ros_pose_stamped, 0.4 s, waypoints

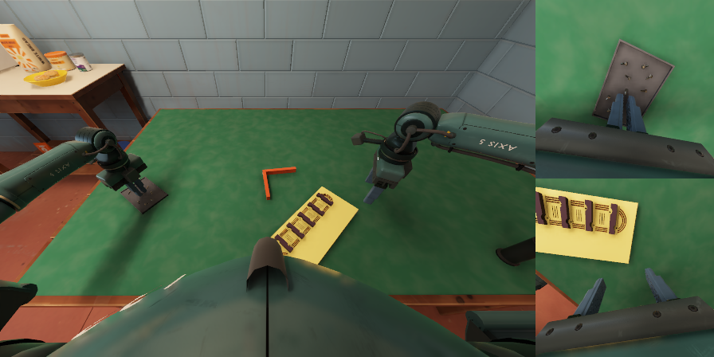R 422 -287 122, 0 1 -100, 92 -40 -1, 70. L 488 437 31, 0 0 -100, 90 -43 0, 8. Base. Head 0 48. Camera 108 0 514, 67 0 -74, 0 -100 0
right_pose: {position: {x: 0.4220, y: -0.2870, z: 0.1220}, orientation: {x: -0.838, y: -0.546, z: -0.004, w: 0.006}}
right_gripper: {position: 0.0696}
left_pose: {position: {x: 0.4877, y: 0.4369, z: 0.0308}, orientation: {x: -0.844, y: -0.536, z: 0.002, w: 0.001}}
left_gripper: {position: 0.0077}
base: {forward: 0.0000, left: 0.0000, turn_left: 0.000}
head: {pan: -0.001, tilt: 0.836}

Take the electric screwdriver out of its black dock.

right_pose: {position: {x: 0.3915, y: -0.3650, z: 0.1555}, orientation: {x: -0.748, y: -0.663, z: -0.001, w: 0.004}}
left_pose: {position: {x: 0.4875, y: 0.4358, z: 0.0264}, orientation: {x: -0.844, y: -0.536, z: 0.001, w: 0.001}}
left_gripper: {position: 0.0088}
base: {forward: 0.0000, left: -0.0001, turn_left: 0.000}
head: {pan: -0.004, tilt: 0.835}
